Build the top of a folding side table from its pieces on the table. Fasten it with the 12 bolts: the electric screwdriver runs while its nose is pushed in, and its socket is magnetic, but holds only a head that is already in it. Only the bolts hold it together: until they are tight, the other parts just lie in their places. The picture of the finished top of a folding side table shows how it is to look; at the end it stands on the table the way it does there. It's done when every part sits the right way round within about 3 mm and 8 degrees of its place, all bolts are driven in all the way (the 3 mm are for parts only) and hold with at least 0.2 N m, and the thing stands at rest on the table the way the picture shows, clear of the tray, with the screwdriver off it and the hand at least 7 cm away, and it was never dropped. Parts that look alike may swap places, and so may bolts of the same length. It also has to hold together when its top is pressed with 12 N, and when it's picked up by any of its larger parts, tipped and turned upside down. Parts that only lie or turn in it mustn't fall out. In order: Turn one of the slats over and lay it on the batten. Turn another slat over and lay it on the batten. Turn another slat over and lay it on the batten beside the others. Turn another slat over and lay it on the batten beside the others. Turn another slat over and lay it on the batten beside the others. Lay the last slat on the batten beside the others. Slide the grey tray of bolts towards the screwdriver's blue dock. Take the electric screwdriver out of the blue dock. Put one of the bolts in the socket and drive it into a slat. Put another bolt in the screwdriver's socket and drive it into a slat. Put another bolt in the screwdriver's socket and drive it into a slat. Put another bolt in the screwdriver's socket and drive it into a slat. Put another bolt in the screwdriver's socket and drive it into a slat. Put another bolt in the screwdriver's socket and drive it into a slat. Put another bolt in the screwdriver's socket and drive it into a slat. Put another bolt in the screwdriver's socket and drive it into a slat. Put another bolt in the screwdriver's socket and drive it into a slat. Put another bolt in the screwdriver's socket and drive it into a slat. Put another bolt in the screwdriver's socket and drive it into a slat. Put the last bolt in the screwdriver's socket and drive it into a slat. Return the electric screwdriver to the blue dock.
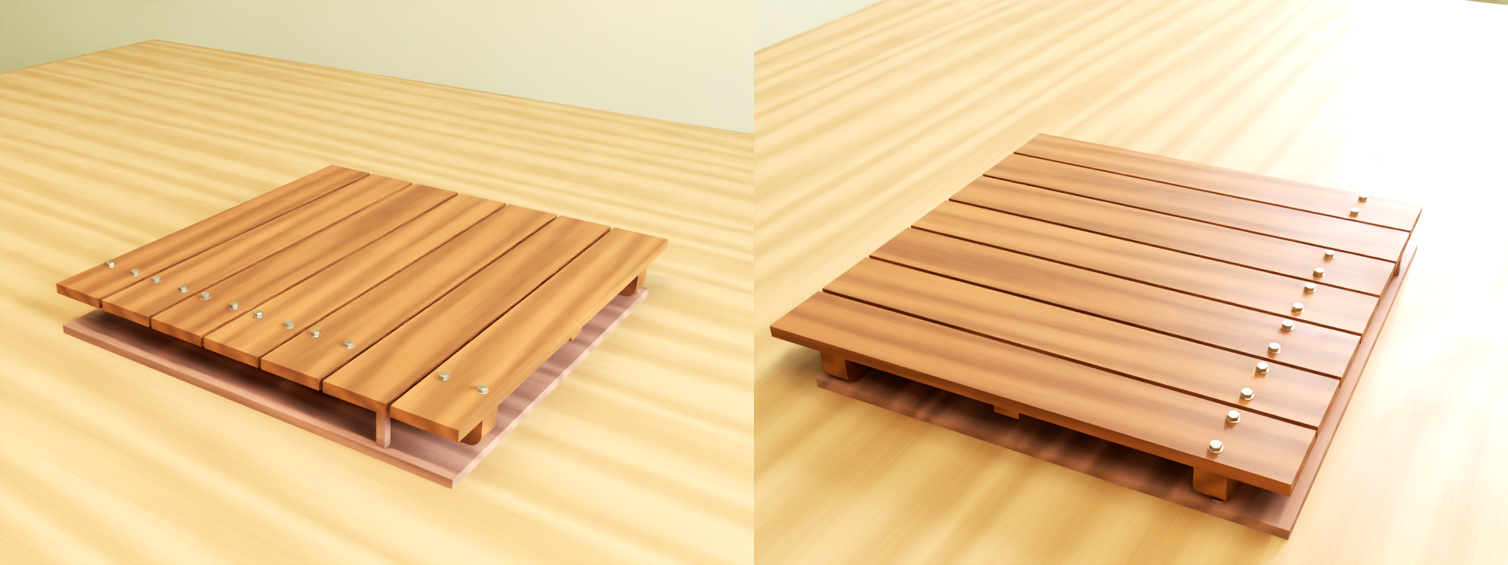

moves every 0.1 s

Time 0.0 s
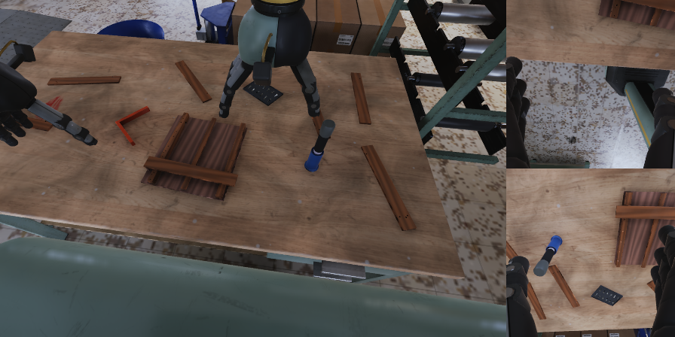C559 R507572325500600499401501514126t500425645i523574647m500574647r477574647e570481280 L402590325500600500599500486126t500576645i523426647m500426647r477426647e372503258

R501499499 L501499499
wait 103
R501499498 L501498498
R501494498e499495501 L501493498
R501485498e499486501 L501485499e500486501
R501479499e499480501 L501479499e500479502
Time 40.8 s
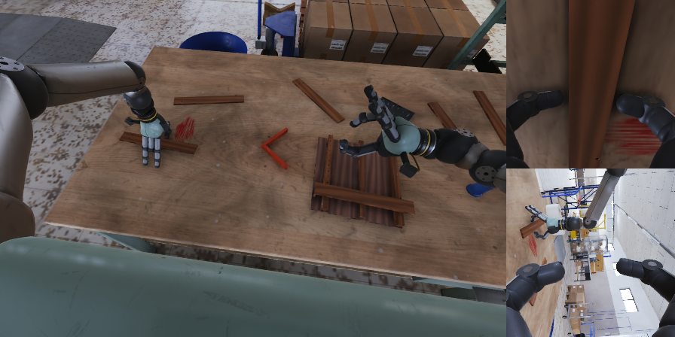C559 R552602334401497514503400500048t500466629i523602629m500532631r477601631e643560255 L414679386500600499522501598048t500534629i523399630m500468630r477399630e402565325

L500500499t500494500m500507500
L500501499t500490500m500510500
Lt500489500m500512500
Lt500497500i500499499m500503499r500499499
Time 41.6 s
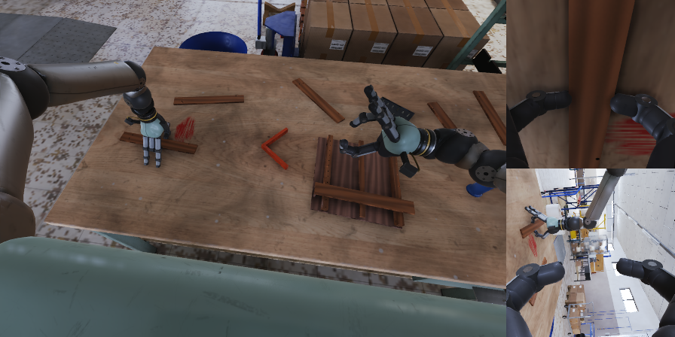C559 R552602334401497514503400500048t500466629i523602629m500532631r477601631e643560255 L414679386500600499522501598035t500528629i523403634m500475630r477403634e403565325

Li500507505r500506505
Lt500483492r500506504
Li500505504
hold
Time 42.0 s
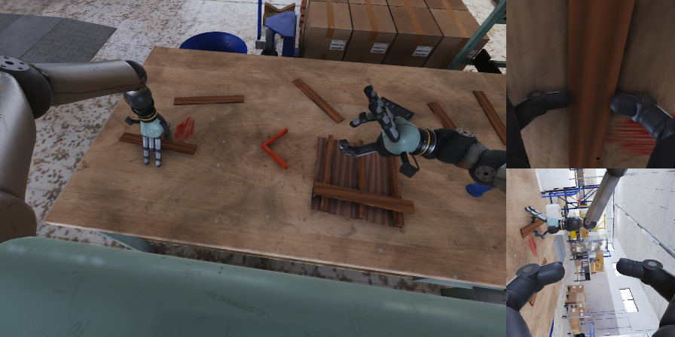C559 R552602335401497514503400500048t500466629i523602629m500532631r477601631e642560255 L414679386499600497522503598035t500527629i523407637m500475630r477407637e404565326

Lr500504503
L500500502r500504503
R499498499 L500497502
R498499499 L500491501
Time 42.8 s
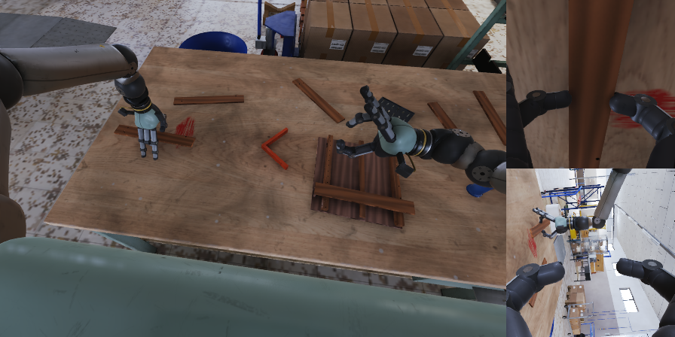C559 R550602334401497514503400500048t500466629i523602629m500532631r477601631e642560256 L415668386500600499522501597035t500527629i523413642m500475630r477412641e398558323

R491502500 L516463490500508492500
R490503500 L525469485500512486500
R489503500 L532475480500516482500
R488503501 L536478478500518481500
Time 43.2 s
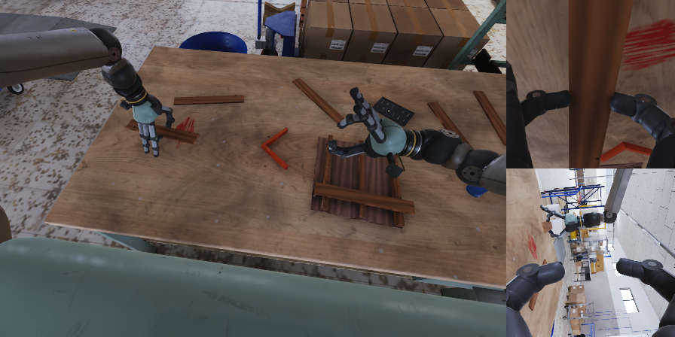C559 R545604335401497514503400500048t500466629i523602629m500532631r477601631e642561259 L427653379522598497541493591035t500527629i523416643m500475630r477412641e389552317

R487503501 L537479478501518480500
R486504501 L538479478503518480500
R485505500 L537479478505517479500
R485505500 L537479478506516479500t500484491e486502486
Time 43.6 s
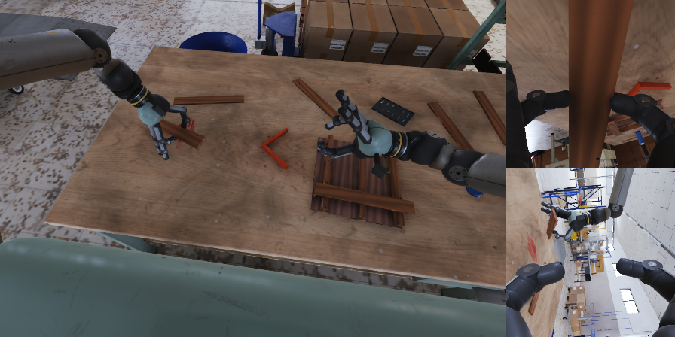C559 R539606336401497514503400500048t500466629i523602629m500532631r477601631e640562262 L444644370548587493559473577034t500527629i523416643m500475630r477412641e381552311

R486504501 L537479477507516479500
R487504501 L536480478508515479500
R489504501 L536481479508514479500
R489503501 L537480478510513479500
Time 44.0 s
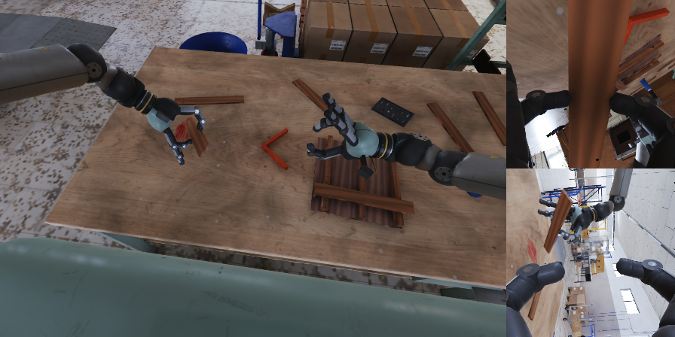C559 R533609337401497514503400500048t500466629i523602629m500532631r477601631e638564267 L461636361571570490562447558034t500527629i523416643m500475630r477412641e376555305

R489503501 L537479478511512478500
R490503500 L537480478512511478500
R491503500 L538481478512510478500
R492503500 L539480478513509478500
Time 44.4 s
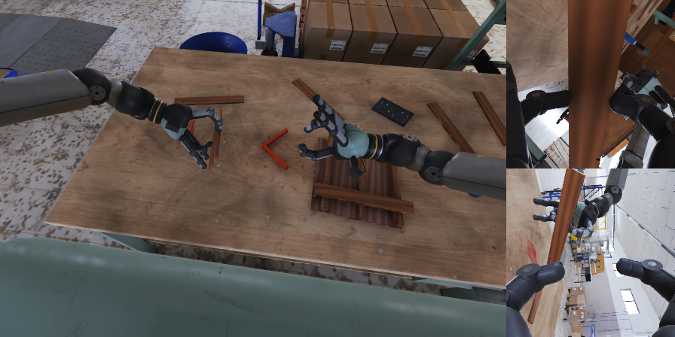C559 R529610338401497514503400500048t500466629i523602629m500532631r477601631e636566270 L478627351588546487548420536034t500527629i523416643m500475630r477412641e372560300

R492502500 L538480478514507478500
R493501500 L538481478515506478500
R493501500 L539480478515505478500e505516505
R494502499e496500508 L537481479514504479500
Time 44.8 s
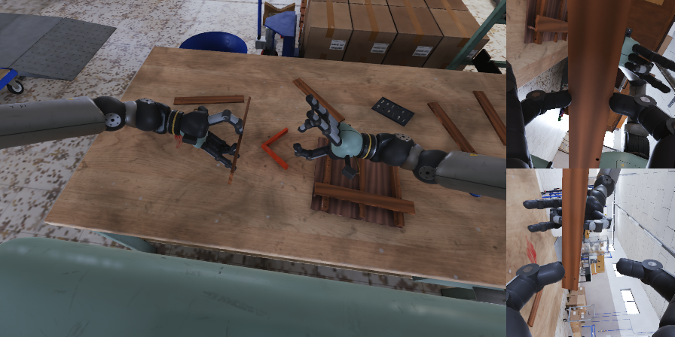C559 R526610338401497514503400500048t500466629i523602629m500532631r477601631e635566272 L494616342597520486522403513034t500527629i523416643m500474630r477412641e373565300

R495501499 L535483481513502480500
R496500500 L534487484511501485500m500525487
R497502499 L531493488507500490500
R498500499 L526496492
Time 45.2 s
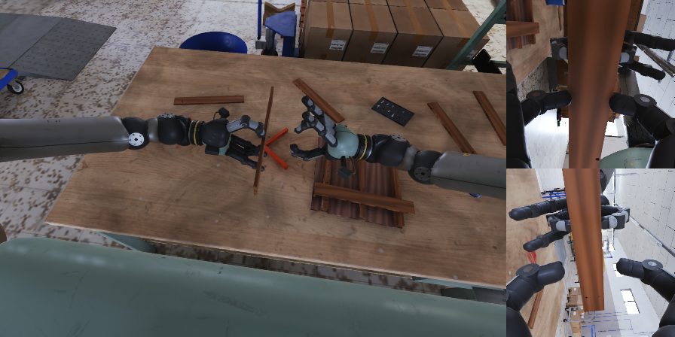C559 R524611338401497514503400500048t500466629i523602629m500532631r477601631e634567274 L507612337599503486503400500034t500527629i523416643m500474631r477412641e378572304

R498500499 L520499494
L514499496
R498499499 L508500498
L504499498
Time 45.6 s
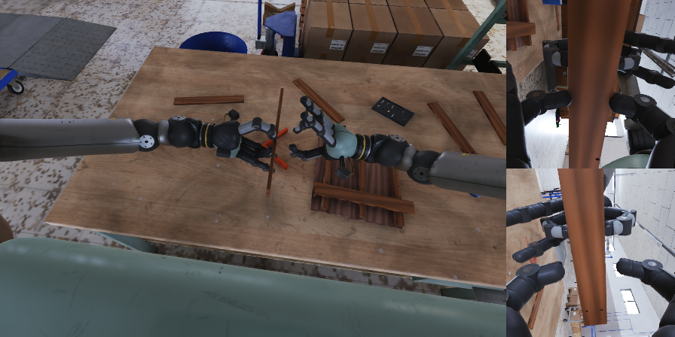C559 R524611338401497514503400500048t500466629i523602629m500532631r477601631e634567274 L514612335599502486502400500034t500527629i523416643m500474631r477412641e381575307

hold
hold
hold
hold
hold
hold
hold
R500500499
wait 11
R498499500
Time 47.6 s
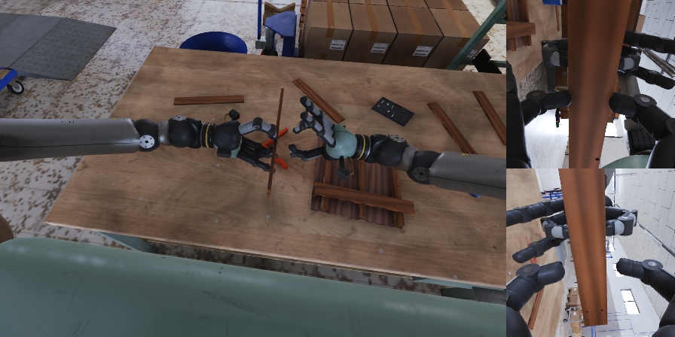C559 R524612339401497514503400500048t500466629i523602629m500532631r477601631e634567275 L514612335599502486502400500034t500527629i523416643m500474631r477412641e381575307

R495499500500500498500
R491499501500500495500
R486498502499501493500
R483498503499502493500
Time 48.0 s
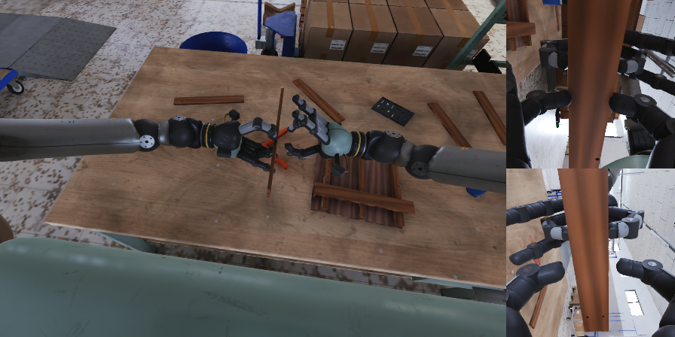C559 R520612340401503515497400500048t500466629i523602629m500532631r477601631e633565277 L514612335599502486502400500034t500527629i523416643m500474631r477412641e381575307

R484499502499501495500r500503497
R487500501
R492500501
R496500500
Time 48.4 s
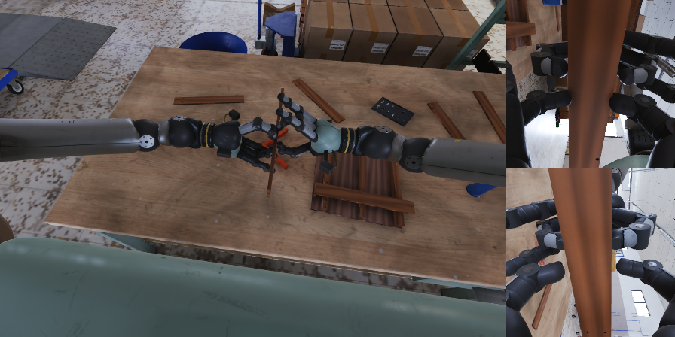C559 R514612341401508515492400502048t500466629i523602629m500532631r477601631e631564280 L514612335599502486502400500034t500527629i523416643m500474631r477412641e382575307

R498499499
hold
Rt500501500m500499500r500502498
Rt500504500m500496500
Rt500508500m500492500
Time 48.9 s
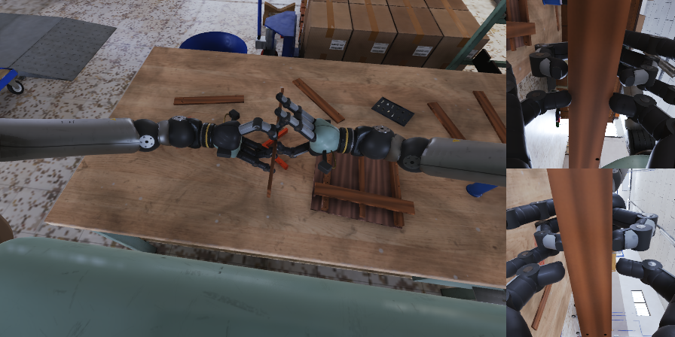C559 R514612341402508515492400501046t500467629i523602629m500531631r477600631e631564280 L514612335599502486502400500034t500527629i523416643m500474631r477412641e381575307

Rt500511500m500490500
Rt500511500m500490500
Rt500502499m500496498 L500500499
Rt500507496i500497503m500486492r500500499
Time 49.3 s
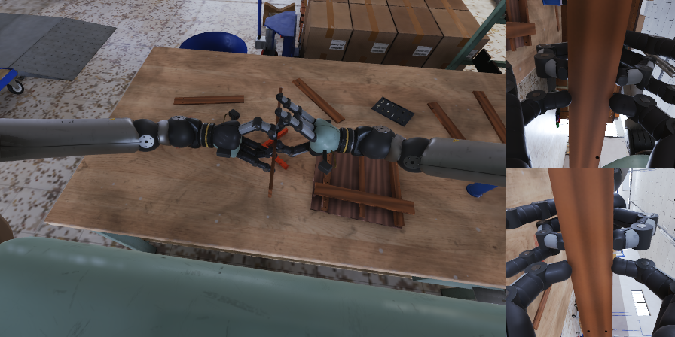C559 R514612341402508515492400502036t500473630i523602629m500527632r477600632e631564280 L514612335599502486502400500034t500527629i523416643m500474630r477412641e381575307

Rt500513493i500494505m500477486r500497503
Rt500516492i500494505m500475486r500494504
Rt500517492i500494505m500475487r500494504 Lt500484491m500524488
Ri500494505m500476488r500494504
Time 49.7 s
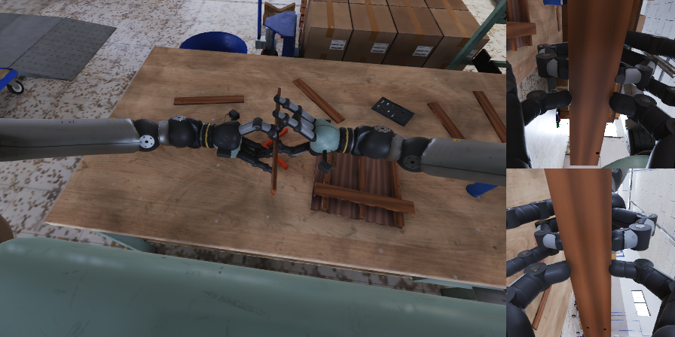C559 R514612341402508515492400501034t500472630i523597634m500524629r477593636e631564280 L514612335599502486502400500034t500527629i523416643m500475630r477412641e381575307

Ri500493505r500493504
Rt500517491r500493504
Rr500493504
Ri500496503m500477489r500493504
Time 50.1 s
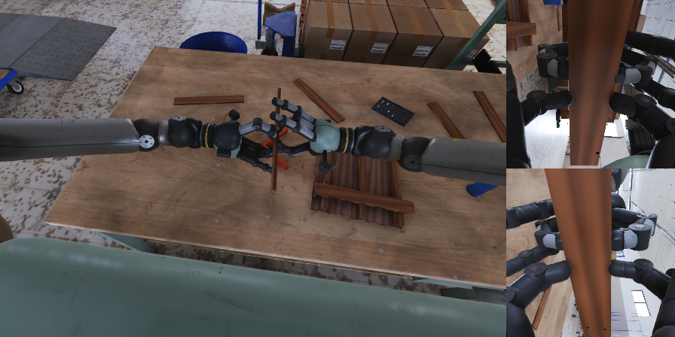C559 R514612341402508515492400502033t500472630i523590639m500524629r477586641e631564280 L514612335599503486503400500034t500527630i523416643m500475630r477412641e381575307

Ri500495503r500493504
Ri500496502r500494503
Ri500499500
Ri500499500
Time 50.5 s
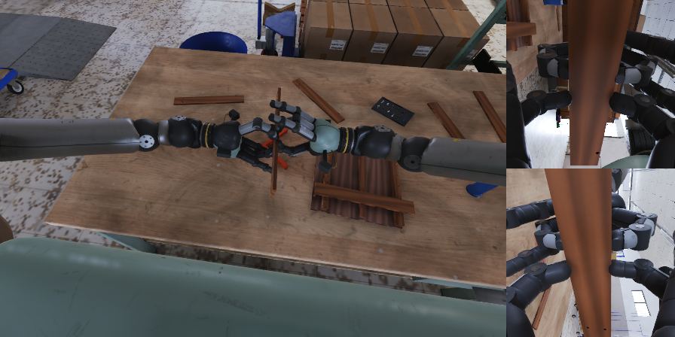C559 R514612341402508515492400501033t500473630i523585642m500524629r477579645e631564280 L514612335599503486503400500034t500527630i523416643m500475630r477412641e381575307

Ri500497502
Ri500495502r500499500 Lt500490495i500497498m500514495r500499500
Ri500496502 Lt500499500i500499500m500502500
Rt500517490 Lt500501500m500500501
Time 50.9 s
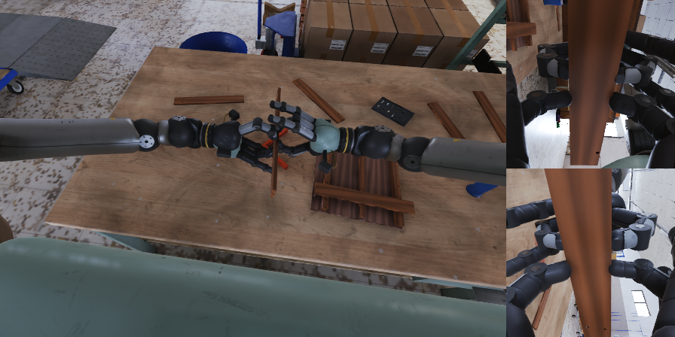C559 R514612341402508515492400501033t500473630i523581644m500524629r477577645e631564280 L514612335599503486503400500034t500527630i523416643m500475630r477413641e381574307

Ri500497501 Lm500499500
Rm500478490 Lt500502500m500498500r500502501
Li500501501
Lt500505500i500497498m500495500r500499499
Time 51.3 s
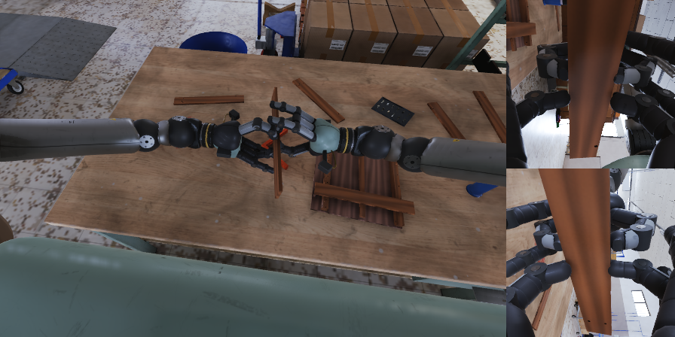C559 R514612341401508515492400502033t500472630i523578645m500523629r477577645e631564280 L514612335599502486502400500037t500528630i523415643m500473630r477413641e381575307

Lt500506500i500490493m500493501r500491494
Rm500479491 Li500489492m500492501r500487491
Li500490493m500497500r500488491
Rt500518489 Lt500501499i500488490m500500499r500492493
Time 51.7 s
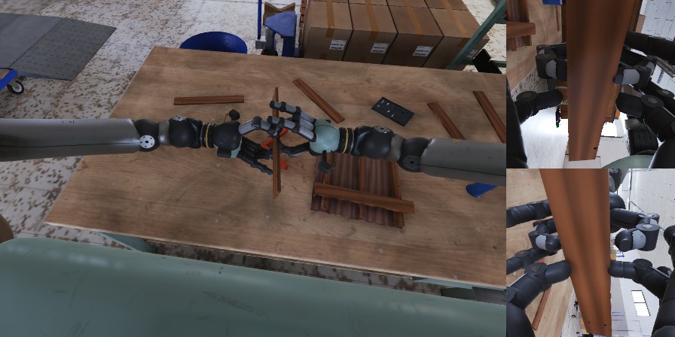C559 R514612341401508515492400502033t500472630i523578645m500523629r477577645e631564280 L514612335599502486502400500050t500533629i523409639m500466631r477402633e382575307

Rm500479492
R502499499 L499499499r500496496
R507498498t500518488 L497499499m500501500r500496496
R515499496502500498500 L493499500i500494495r500496496
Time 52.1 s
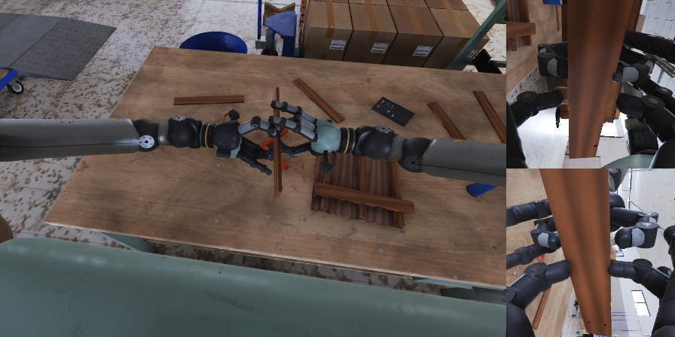C559 R515612341402508515492400502033t500472631i523578645m500523629r477577645e631564279 L514612335599502486502400500048t500533629i523404635m500467630r477402633e381575307

R525501493504500495500e510488486 L489499500i500494495
R530505491508500491500 L484499501i500494495
R529510489513500484500e514486477 L480499501
R527513488516499480500 L475498503r500496496e489493489
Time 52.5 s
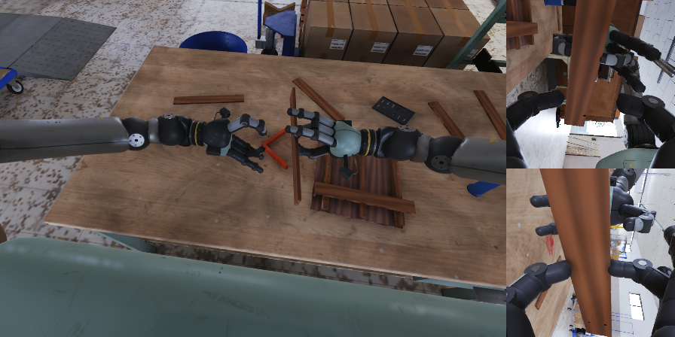C559 R527613338404520518478403489033t500473630i523578645m500523629r477577645e637556270 L507610336599502486502400500048t500533628i523398630m500468630r477402633e377572303

R525514488516497478500e510489478 L471498503
R526514489516495478500 L468498504501499502500e487486485
R527517488515494477500m500479492e507496481 L467502505501497505500
R526513490515493477500 L468499507502496507500
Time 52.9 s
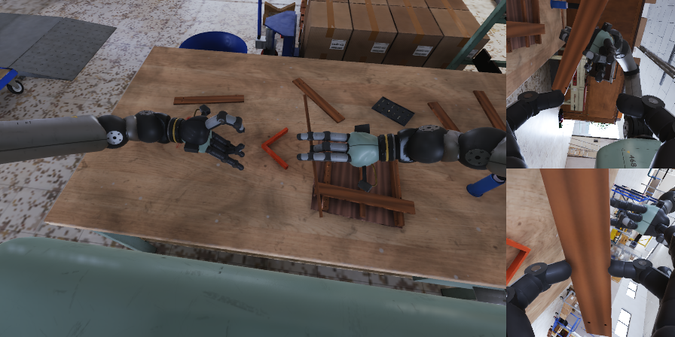C559 R538621333413546520450421465033t500473630i523578645m500523629r477578645e641552261 L494611339599506488506400499048t500533628i523398629m500468630r477403634e371568296

R528517488513492477500 L467502508501495510500r500496496
R527513489513490478500 L468501509502494513500
R526514489512489477500e502496494 L470502510502492515500
R526514489511489477500 L471502510503492516500
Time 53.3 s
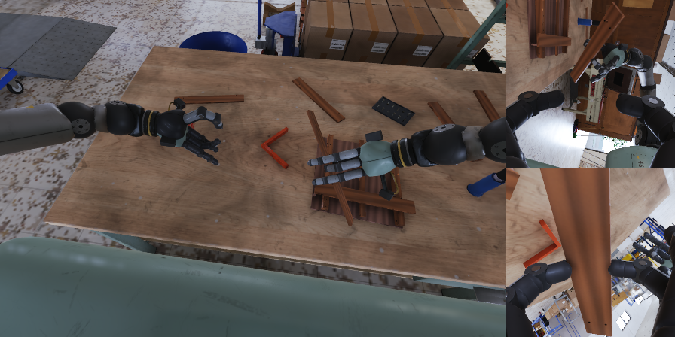C559 R551628328430568521434450444033t500473630i523578645m500523630r477578645e643549255 L480612343597524499524403498048t500533628i523397629m500468630r477403634e364561286

R526515489510488477500 L471503510503492516500r500496497e492486483
R526515489509487477500e498491504 L471503510502492516500
R526515489508486477500 L472503510502492515500e494491486
R526517488506485477500t500518488e497496509 L471503510502491516500r500496496
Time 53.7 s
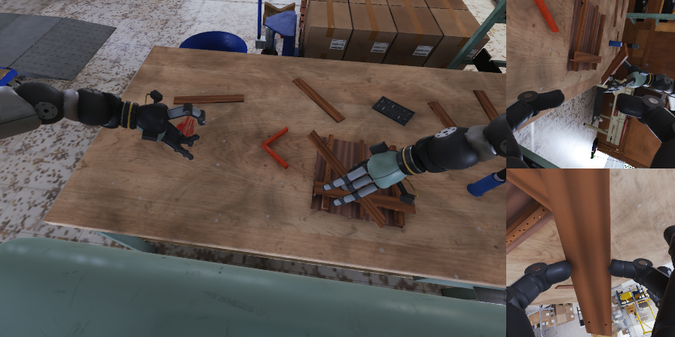C559 R563636324453586520435482426033t500473630i523578645m500523630r477578645e643546255 L467615348588546511546411499048t500533628i523397629m500468630r477401632e360557278

R525514490505485478500 L472501510503492515500
R525517488504484477500e496502513 L473504509502492515500r500496497
R525515489503484477500 L476502508502493514500r500498498e499495496
R525517489501484478500e492498521 L478501507502493513500r500496496
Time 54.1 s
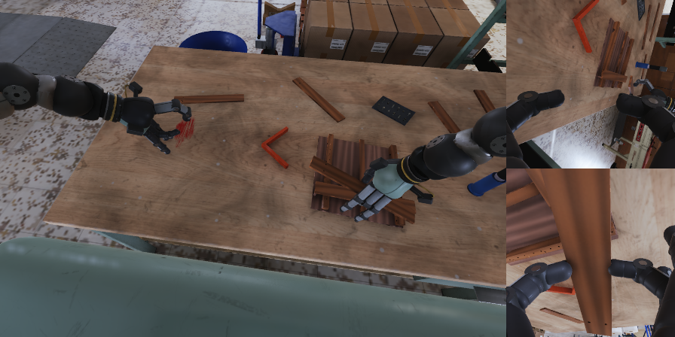C559 R575644319479596518453506412033t500473630i523578645m500524630r477578645e641546261 L455616353574563523564423503048t500533628i523397629m500468630r477399631e359555274

R524519490500484479500 L481501507502494511500r500498498e500495500
R522524490499486482500t500517487e493511520 L484502506501495509500
R515526494499490487500m500479492 L487501505501496508500
R508530495499495493500 L490502503501497507500
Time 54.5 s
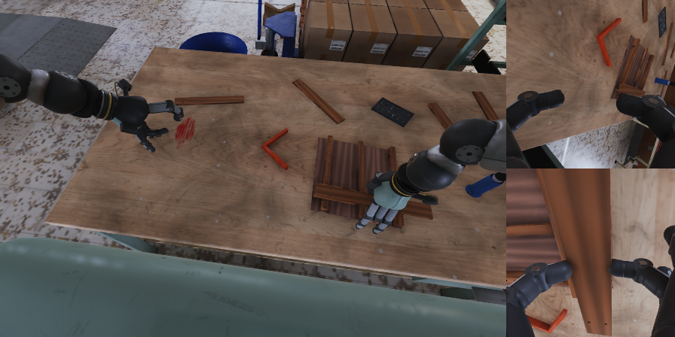C559 R584654316499599515474514405033t500473630i523578645m500524630r477578645e638550269 L448619356564571529573432506048t500533628i523397629m500468630r477397629e359555273

R503525498m500478492 L492500502501497505500
R501519498 L494500501501498504500
R500512498501500500500m500477490 L496499501501498503500
R500506498t500517489 L498499500500499502500
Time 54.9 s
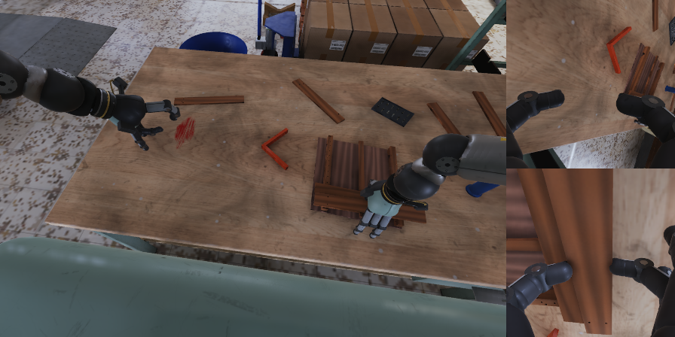C559 R585665315503599515477515404034t500473629i523578645m500525632r477578645e637554271 L444619358557575533578438508048t500533628i523397629m500468630r477397629e359554273

R500502499m500476489
hold
R500499499
L500499499
hold
